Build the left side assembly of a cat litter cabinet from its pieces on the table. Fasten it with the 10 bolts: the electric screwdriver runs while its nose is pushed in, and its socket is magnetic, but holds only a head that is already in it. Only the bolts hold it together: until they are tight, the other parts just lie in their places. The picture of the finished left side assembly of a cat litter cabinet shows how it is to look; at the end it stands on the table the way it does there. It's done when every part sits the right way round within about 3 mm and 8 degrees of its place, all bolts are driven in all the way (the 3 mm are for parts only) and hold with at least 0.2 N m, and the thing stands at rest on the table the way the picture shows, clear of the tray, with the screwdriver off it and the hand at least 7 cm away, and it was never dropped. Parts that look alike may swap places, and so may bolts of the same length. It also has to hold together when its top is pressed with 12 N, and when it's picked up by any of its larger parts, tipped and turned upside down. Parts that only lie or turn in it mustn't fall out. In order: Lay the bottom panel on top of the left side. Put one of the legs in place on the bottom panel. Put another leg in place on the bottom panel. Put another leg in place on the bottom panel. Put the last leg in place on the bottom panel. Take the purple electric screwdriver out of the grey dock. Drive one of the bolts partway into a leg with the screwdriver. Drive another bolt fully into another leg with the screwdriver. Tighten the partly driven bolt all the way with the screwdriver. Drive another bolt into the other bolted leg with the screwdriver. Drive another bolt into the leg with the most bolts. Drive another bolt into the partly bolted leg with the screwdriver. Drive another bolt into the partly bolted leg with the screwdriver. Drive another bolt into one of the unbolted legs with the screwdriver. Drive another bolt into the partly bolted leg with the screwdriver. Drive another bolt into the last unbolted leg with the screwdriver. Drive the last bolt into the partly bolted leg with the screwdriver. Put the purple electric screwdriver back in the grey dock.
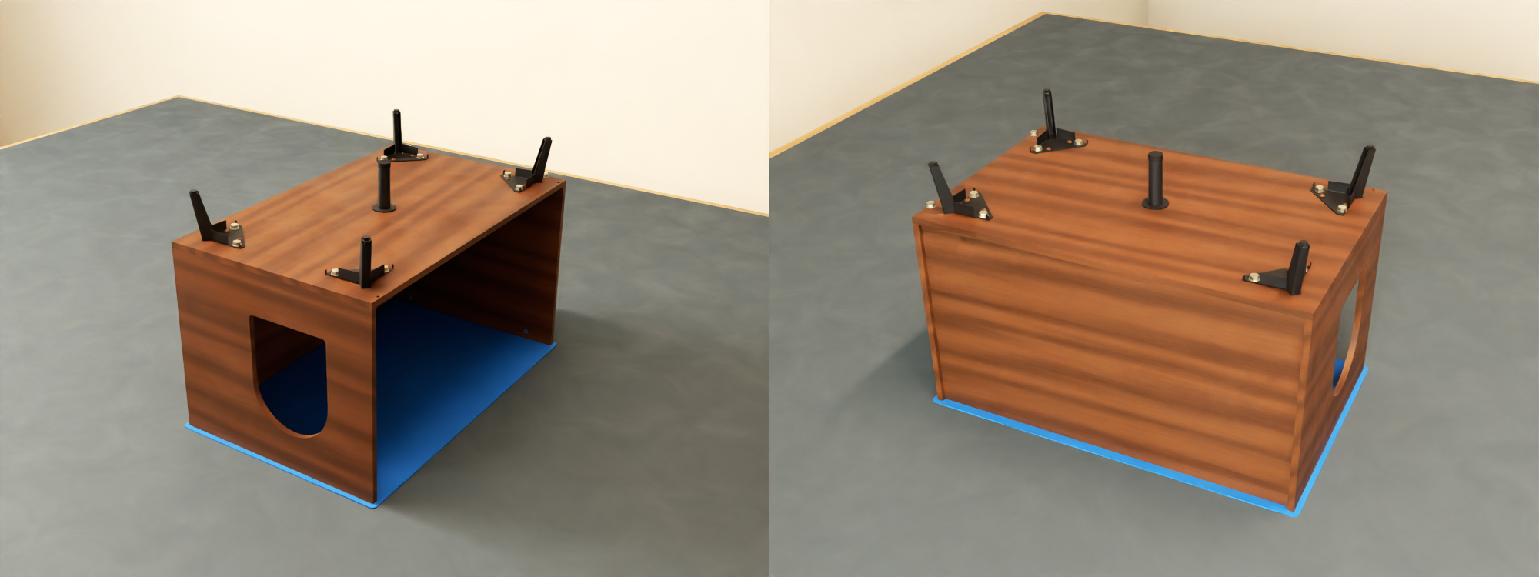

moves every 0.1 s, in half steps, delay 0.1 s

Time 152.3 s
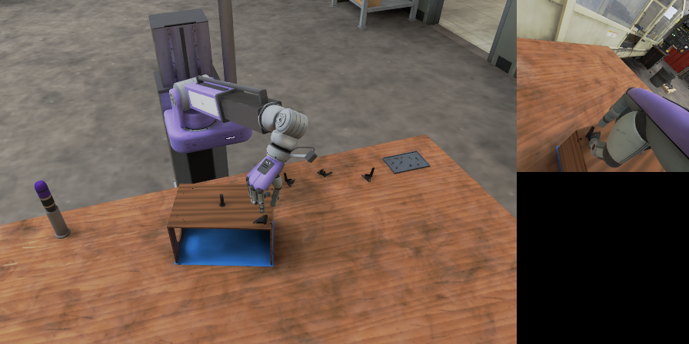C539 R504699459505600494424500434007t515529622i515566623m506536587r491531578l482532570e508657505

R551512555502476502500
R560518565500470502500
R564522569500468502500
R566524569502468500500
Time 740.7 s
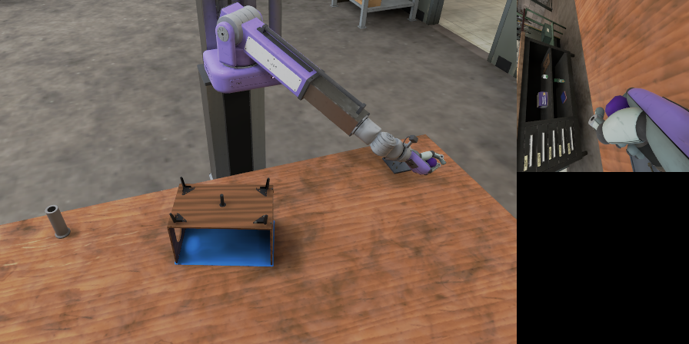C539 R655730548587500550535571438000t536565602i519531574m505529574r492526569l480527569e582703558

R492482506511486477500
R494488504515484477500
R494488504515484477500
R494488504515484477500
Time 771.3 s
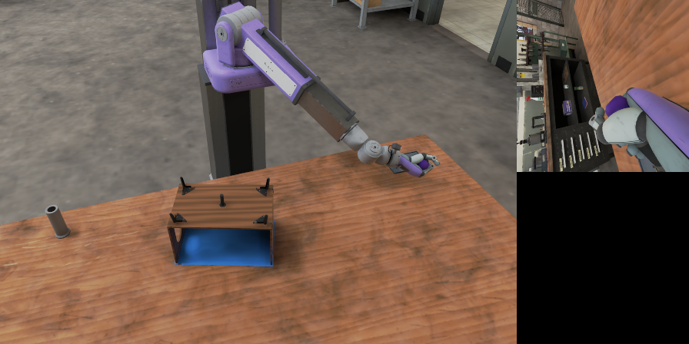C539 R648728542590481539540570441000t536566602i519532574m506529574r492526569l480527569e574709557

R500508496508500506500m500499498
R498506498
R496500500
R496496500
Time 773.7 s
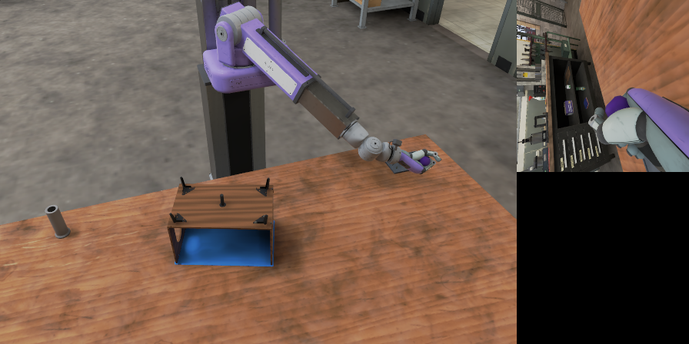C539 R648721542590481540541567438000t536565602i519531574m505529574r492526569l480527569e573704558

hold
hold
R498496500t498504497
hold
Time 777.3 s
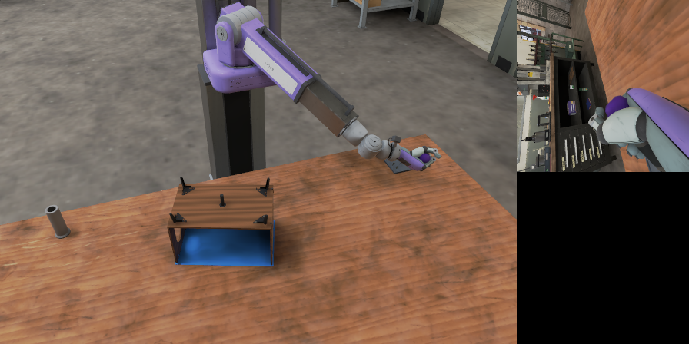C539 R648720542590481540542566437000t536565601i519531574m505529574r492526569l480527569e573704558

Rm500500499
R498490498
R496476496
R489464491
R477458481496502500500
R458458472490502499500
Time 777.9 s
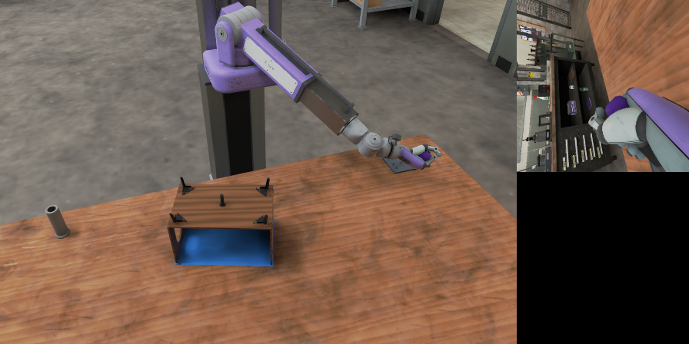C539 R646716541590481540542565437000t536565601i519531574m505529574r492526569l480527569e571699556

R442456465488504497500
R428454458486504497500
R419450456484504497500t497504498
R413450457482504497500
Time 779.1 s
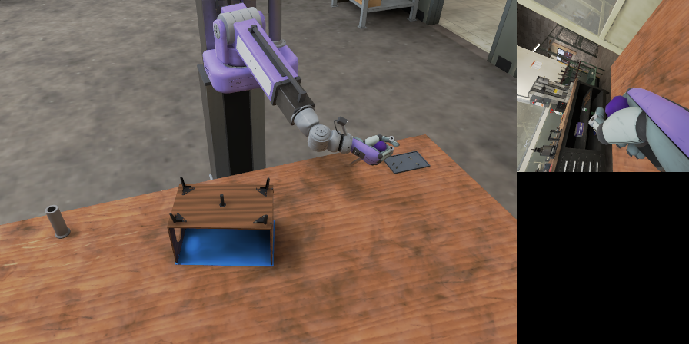C539 R597689514592488537539535415000t536565602i519531574m505529574r492526569l480527569e527680541

R405452451482502495500
R405452451482502493500
R407454451482502493500
R409452449482500493500
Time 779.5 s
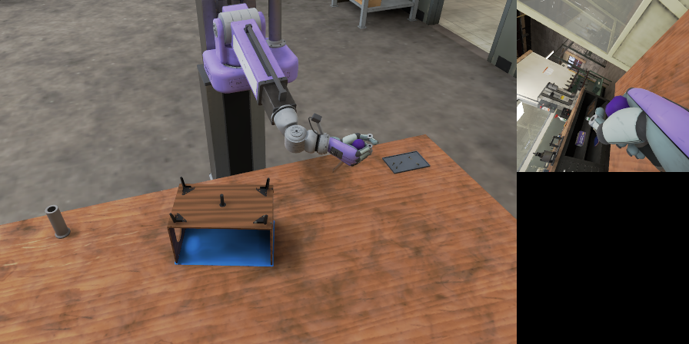C539 R580681505592489537538524411000t536565602i519531574m505529574r492526569l480527569e515676536

R409450447482500493500
R411450447482502493500
R411450449482502493500
R411452455481502491500i501500491
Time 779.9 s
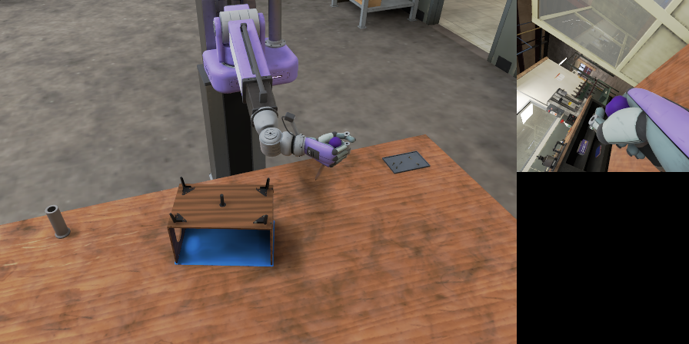C539 R559670492592490537538508408000t536565602i519531574m505529574r492526569l480527569e496671523

R408452461479506491500
R404454473480510493500t499504498
R399458486480514493500
R398462500480518493500
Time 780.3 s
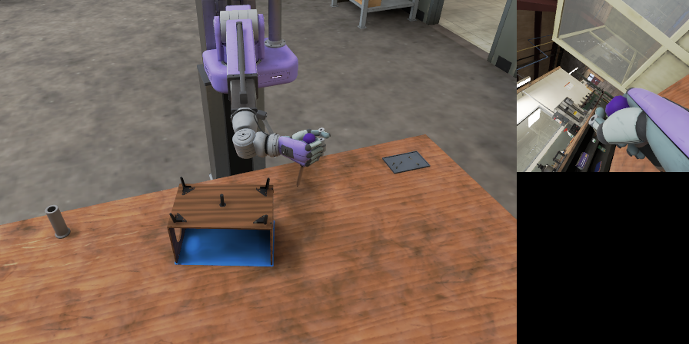C539 R540661485594490534533493406000t536565602i519532573m505529574r492526569l480527569e481667520

R401464514482520495500m500501498
R411470525484522495500
R423480528486522497500i501499492
R438492530488520497500
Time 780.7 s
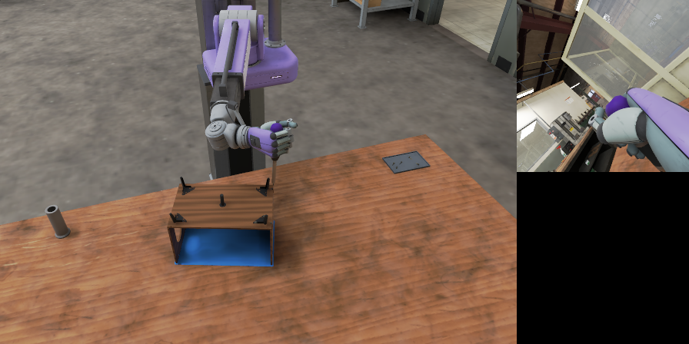C539 R520655487597490521519480404000t536565602i519532573m505529574r492526569l480527569e468665529

R450500529490518497500
R467512524494512498500m500500499
R483522517498506500500t498504498
R495528510498502500500
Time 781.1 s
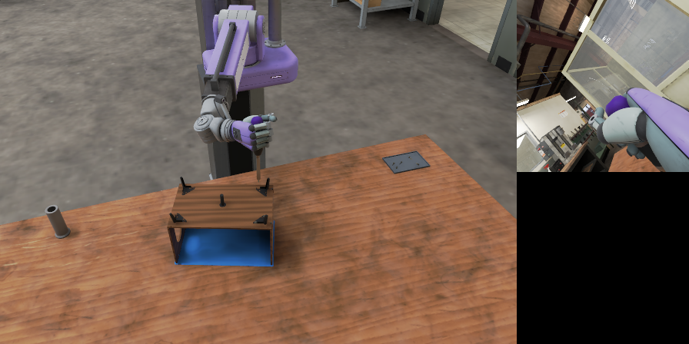C539 R511656492599489511507474404000t536565602i519532573m505529574r492526569l480527569e464668537

R500524506m500499499
R500516504
R500506504500500502500
hold
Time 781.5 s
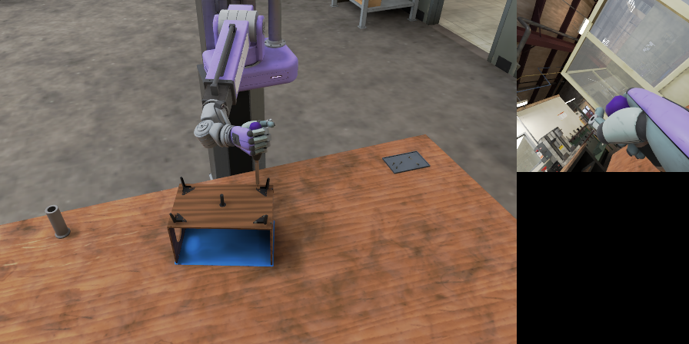C539 R511661492599488510507473404000t536565602i519532573m505529574r492526569l480527569e464672538

hold
hold
Ri501498492
hold
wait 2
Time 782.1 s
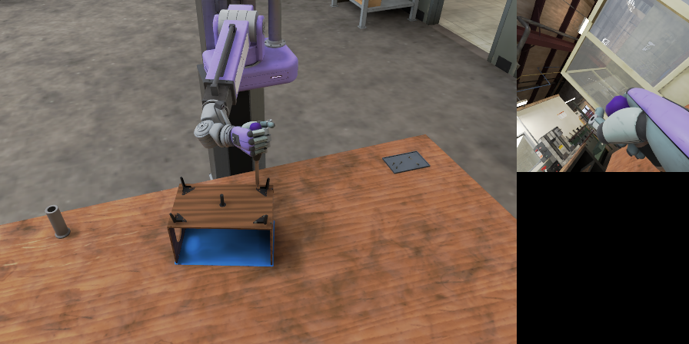C539 R511661493599489510507473404000t536565602i519531574m505529574r492526569l480527569e464672538

Rt497503498
hold
hold
Rm501500498
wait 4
Rm499501498
hold
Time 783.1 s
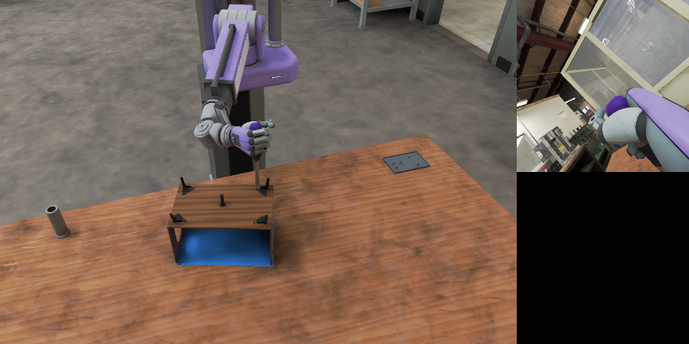C539 R511661493599489510507473404000t536565602i519531574m505529574r492526569l480527569e464672538

Ri501499492
hold
hold
hold
Rt498503498m500500499
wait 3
R500500500t499503499m500499498
R502502500
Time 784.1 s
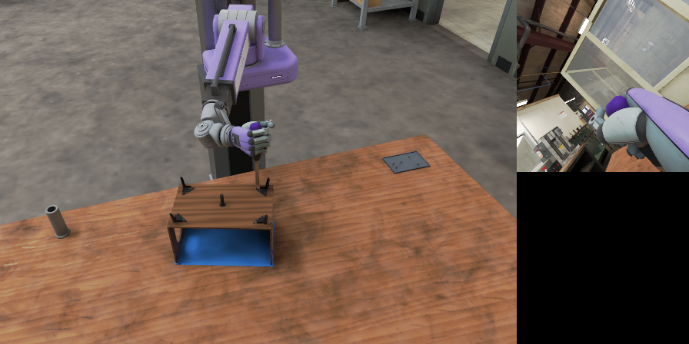C539 R511661493599489510507473404000t536565601i519531574m505529574r492526569l480527569e464672538

R502504500
R500504500
R500504500m501500499
R500502500
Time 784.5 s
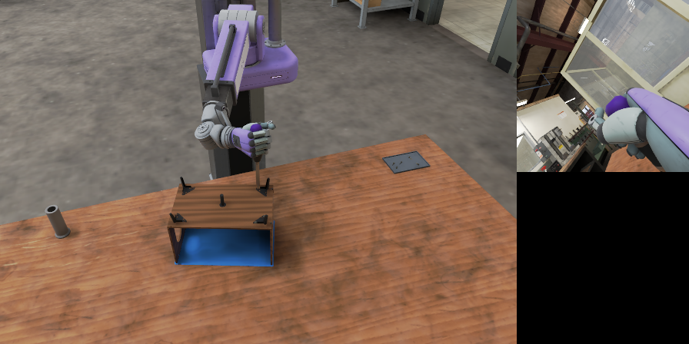C539 R511662492599489510507473404000t536565602i519531574m505529574r492526569l480527569e464672538

Rt498504498
hold
R500500502l502500483
Rm500500499
hold
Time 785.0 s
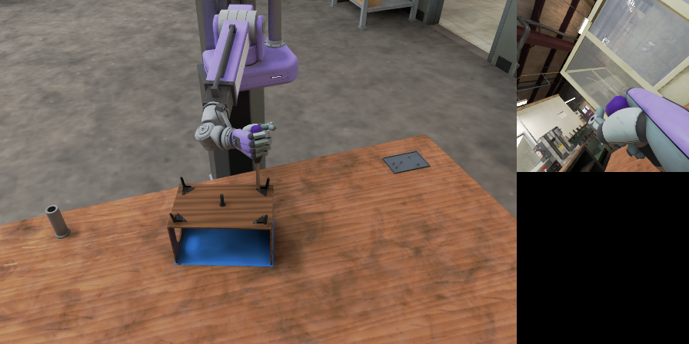C539 R511663492599489510507473404000t536565602i519531574m506529574r492526569l480527569e464673537

hold
R498498502l503500483
Rm499500499
R498500500i500500491r499503484
hold
R500500502
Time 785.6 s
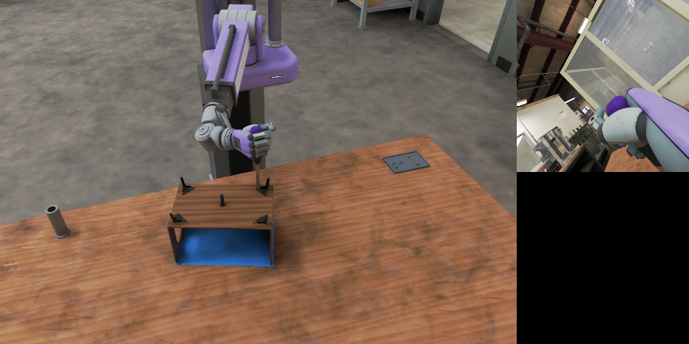C539 R511663492599489510507473404000t536565602i519532573m505529574r491526569l480527569e464674537

R500502502
Ri501499492r500503484
R498500502
R500500502
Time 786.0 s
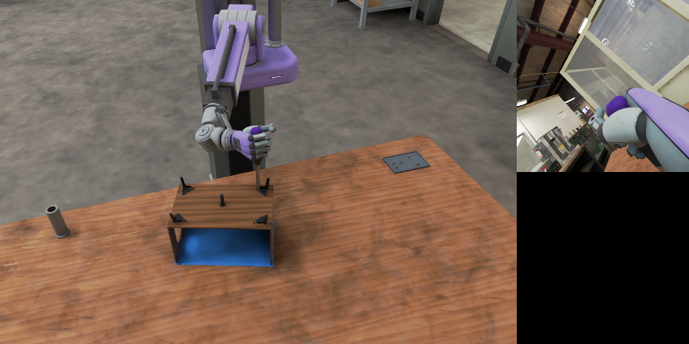C539 R511664492599489510507473404000t536565602i519532573m505529574r491526569l480527569e464674537

R500500502m501500498
Rl503500482
R498498502
hold
R500500502
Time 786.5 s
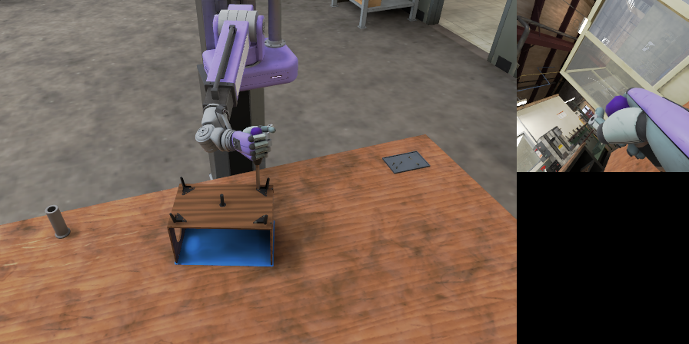C539 R511664492599489510507473404000t536565602i519532573m506529574r492526569l480527569e464674537

R500500502
hold
Ri501499492
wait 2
R500500500t498504498i502499492r500503484
Rm499500499
R500498502l504500482
Ri501499492
hold
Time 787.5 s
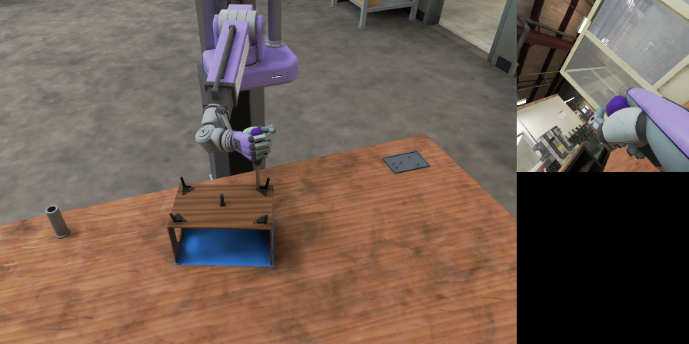C539 R511665492599489510507473404000t536565602i519532573m505529574r492526569l480527569e464675537

hold
Rl503500483
hold
Rm501500499
R498498500
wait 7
Rl502500483
Rm499500499
Ri500498492
hold
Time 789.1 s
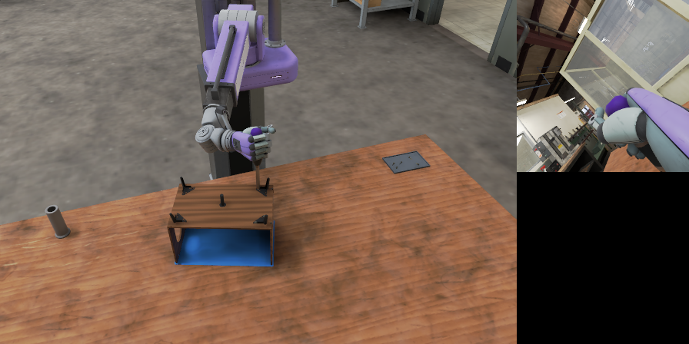C539 R511665492599489510507473404000t536565602i519531574m505529574r492526569l480527569e464675537

Rl503500483
hold
hold
Ri501499492
Rm501500499
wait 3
Rt497503497
R498498502498500500500
R496500504498500498500
R496502502t498503499
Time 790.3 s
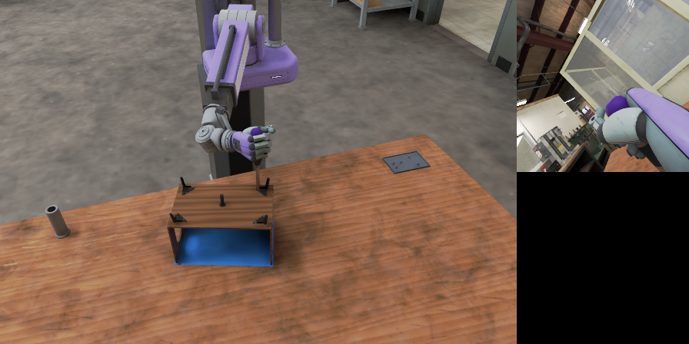C539 R511665492599488510506473404000t535566600i519531574m506529574r492526569l480527569e464675537

R498504500500500498500l504500483
R500506500m500500498
R498508500500500496500
hold
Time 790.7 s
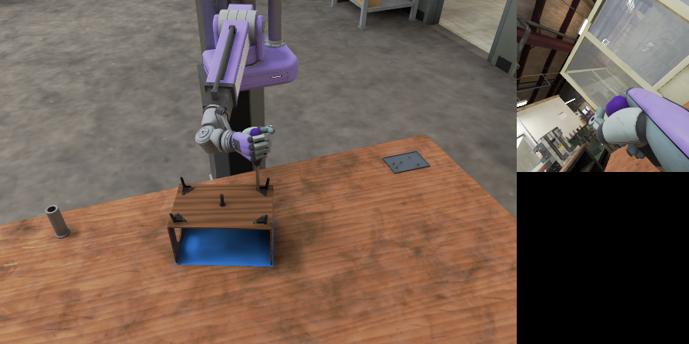C539 R511665492599488510506473404000t536565601i519531574m506529574r492526569l480527569e464676537

Rl503500484
hold
Rm499500499
R500504498
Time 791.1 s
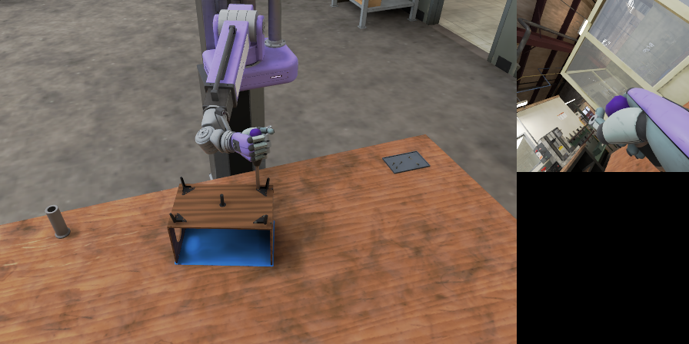C539 R511666492599488510506473404000t536565601i519531574m506529574r492526569l480527569e464676537

hold
R500506500
R500506500
Rl502500484
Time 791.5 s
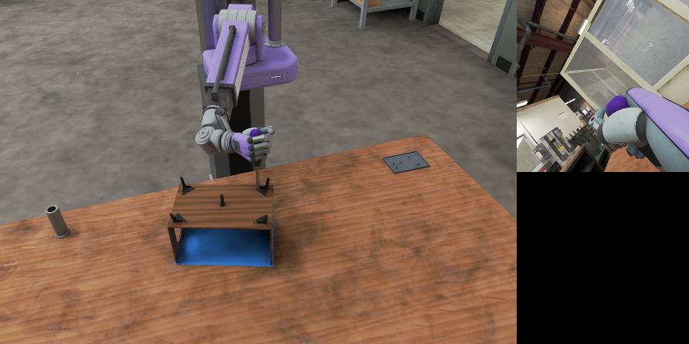C539 R511666492599488510506473404000t536565601i519531574m505529574r492526569l480527569e464676537

hold
Rt499503499
Rm501500498
Rl503500484
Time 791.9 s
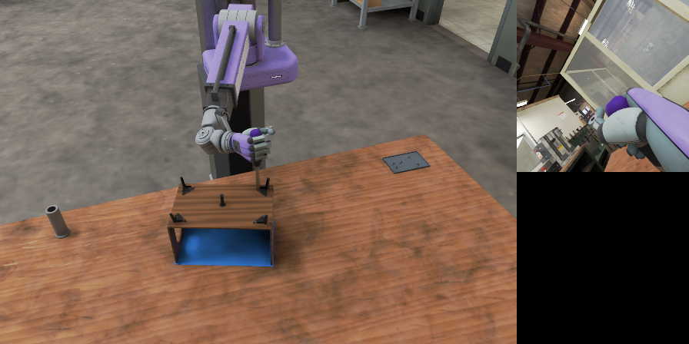C539 R511666492599488510506473404000t536565602i519531574m505529574r492526569l480527569e464676537

hold
hold
R500506500
Ri501500492
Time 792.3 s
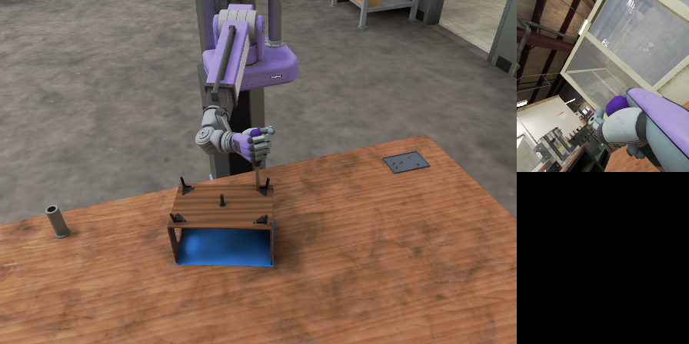C539 R511666492599488510506473404000t536565602i519531574m506529574r492526569l480527569e464676537

Rt498504498
R498504500
hold
hold
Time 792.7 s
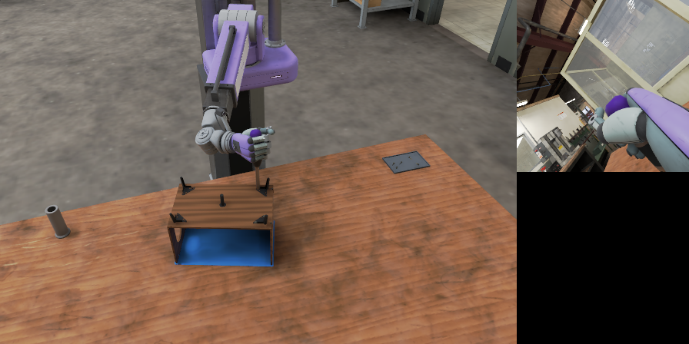C539 R511666493599488510506472404000t536565602i519532573m506529574r492526569l480527569e464677537

R500504500m499500499r499503484
hold
Ri501499492
R500504500
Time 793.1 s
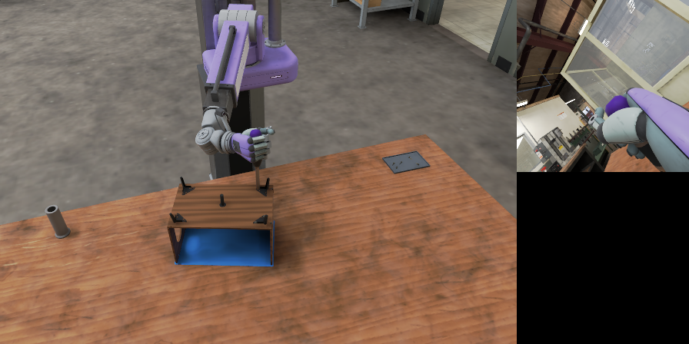C539 R511666493599488510506472404000t536565602i519532573m505529574r492526569l480527569e464677537

hold
Rt498503497
hold
hold
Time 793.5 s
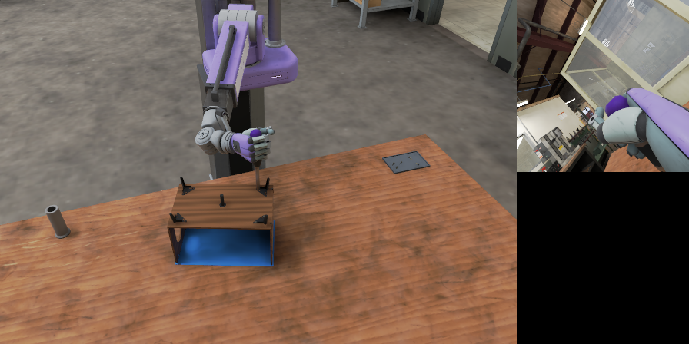C539 R511666493599488510506472404000t536566601i519532573m505529574r492526569l480527569e464677537

Rm501499499
R500506498t498503499
hold
hold
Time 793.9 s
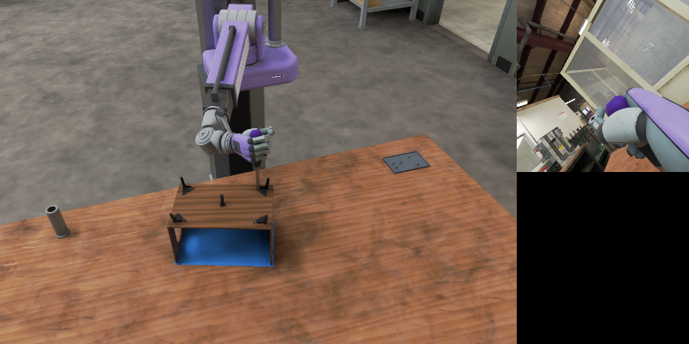C539 R511667492599488510506473404000t536566601i519532573m506528574r492526569l480527569e464677537

Rt498503499i501498492
hold
R500504500m500500498
Rt498503499
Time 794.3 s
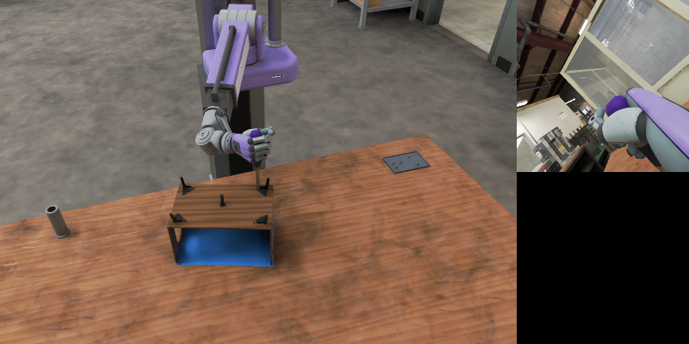C539 R511667492599488510506473404000t536565601i519531574m506528574r492526569l480527569e464677537

hold
hold
Rm499501499
hold
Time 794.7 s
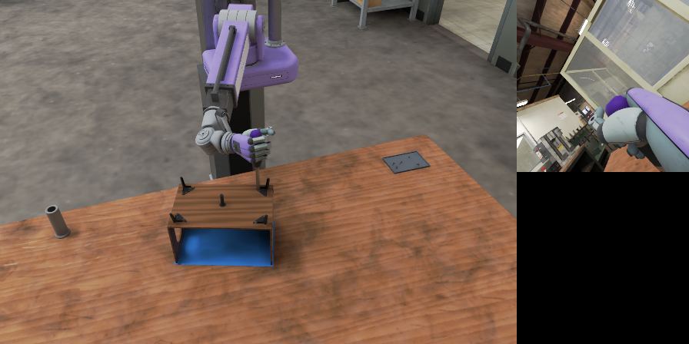C539 R511667492599488510506473404000t536565602i519531574m506529574r492526569l480527569e464677537

hold
Rl503501485
Ri501499492
Rr500503484
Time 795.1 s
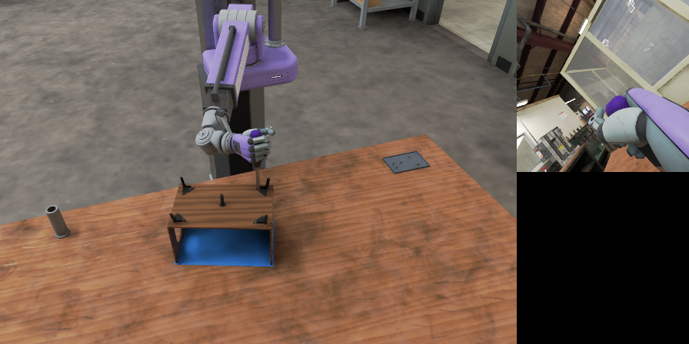C539 R511667492599488510506473404000t536565602i519531574m505529574r492526569l480527569e464677537

Rm500500498
hold
hold
hold
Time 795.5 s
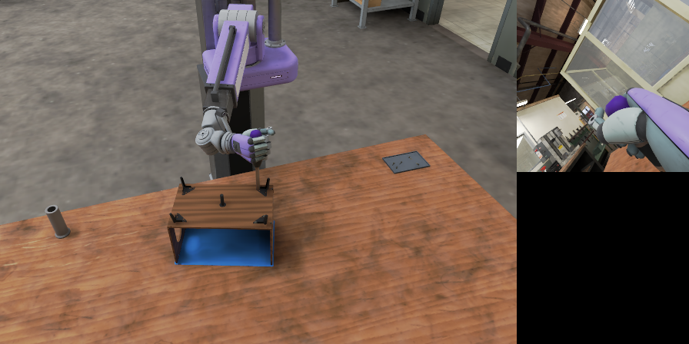C539 R511667492599488510506473404000t536565602i519531574m505529574r492526569l480527569e464677537

hold
Rt498504498m501499498
hold
R498502500
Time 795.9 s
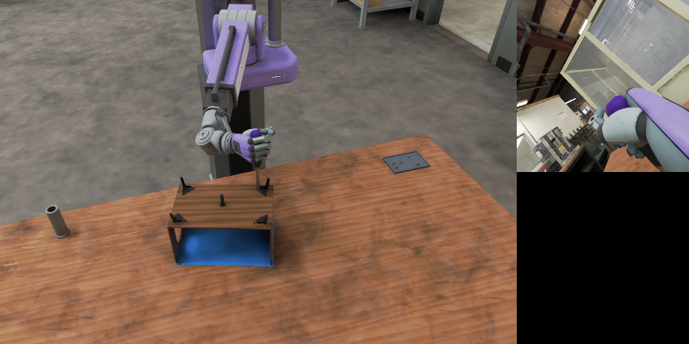C539 R511667492599488510506473404000t536565602i519531574m506529574r492526569l480527569e464677537

R498498500500500498500m500500499
R498494502l502500484
R500496500500500500500
R498498500
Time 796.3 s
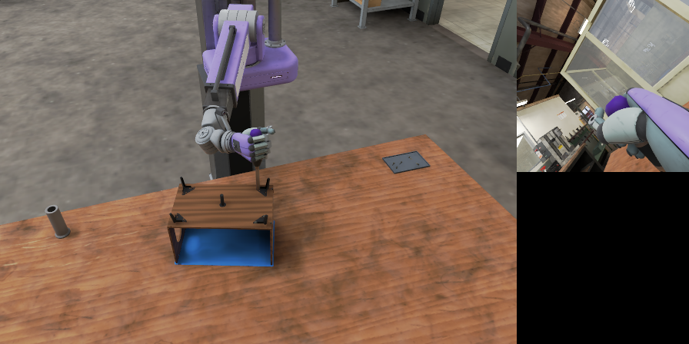C539 R511666493599488510506472404000t536565602i519531574m506529574r492526569l480527569e464676538

hold
R498500500t498504497
R500502500500500498500
R502504500
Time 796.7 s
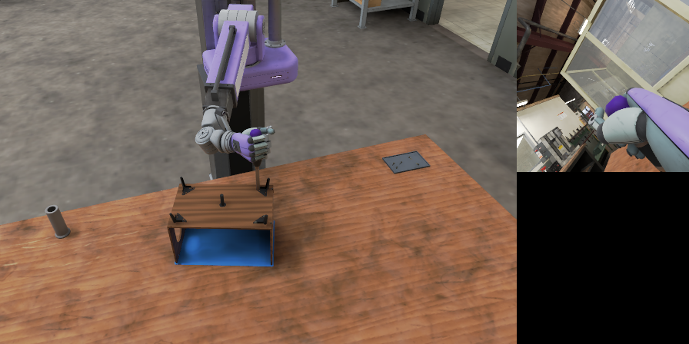C539 R511666492599488510506473404000t536565601i519531574m506529574r492526569l480527569e464676537

R502508500
R504508500i500500492
hold
hold
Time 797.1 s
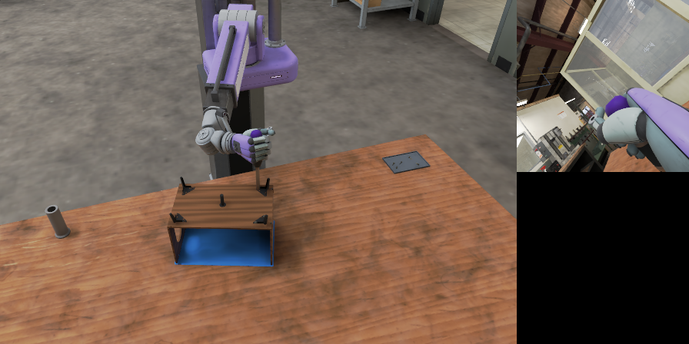C539 R511667492599489510507472404000t536566601i519532574m506529574r492526569l480527569e464677537

R500502500
Rt498503499l503500484
Ri501499492
R500500500
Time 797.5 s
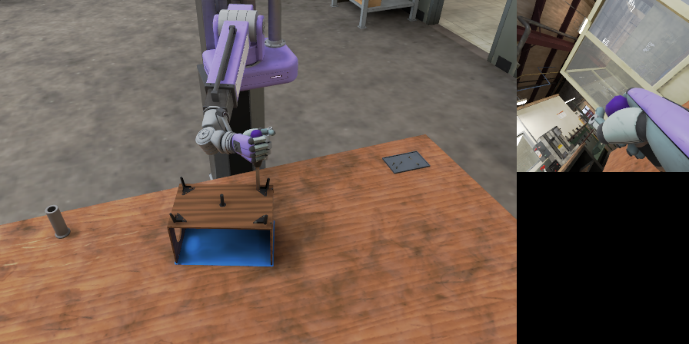C539 R511667492599489510506473404000t536565601i519532574m506529574r492526569l480527569e464677537

R498498500
R498496500
R500496502500500498500
hold
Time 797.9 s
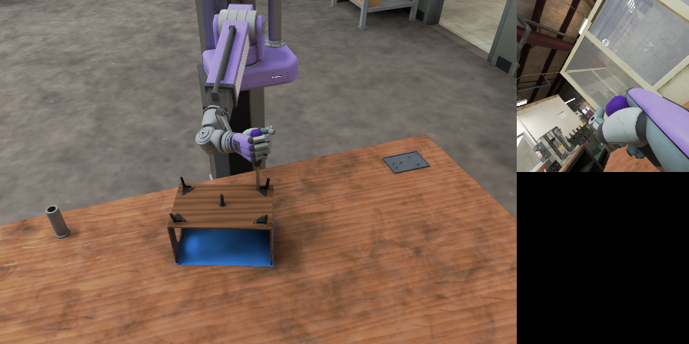C539 R511666492599489510506473404000t536565602i519532573m506529574r492526569l480527569e464676537

Rm499500498
hold
hold
hold
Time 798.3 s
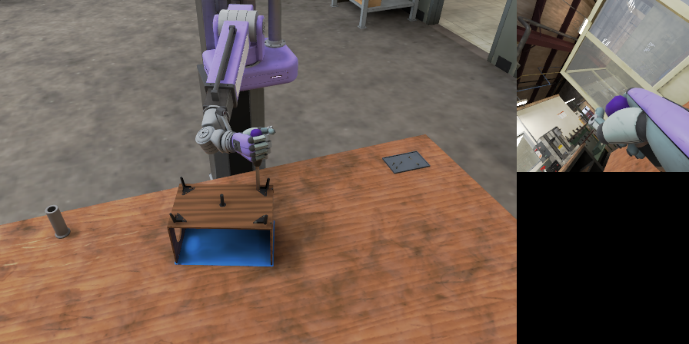C539 R511666493599489510506472404000t536565602i519532574m505529574r492526569l480527569e464676538

Rm500500499r499503485
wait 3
Rm501500499
R500500500
R496498496502500498500
R492498492506500494500l502500484
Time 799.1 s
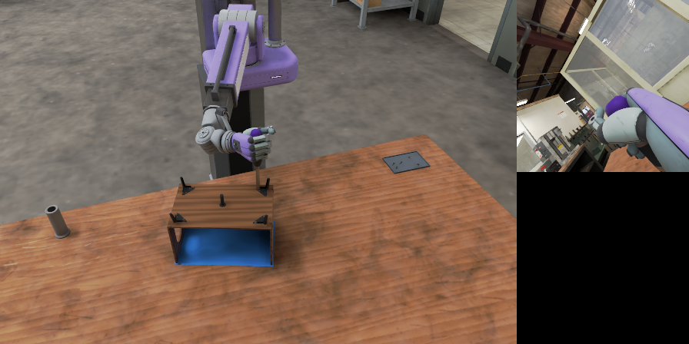C539 R511666492599489510506473404000t536565602i519532574m506529574r491526569l480527569e464676537

R481496483511500487500
R470496474517500483500i501498492
R464498466521500477500r500503484
R460498464523500475500l503500484
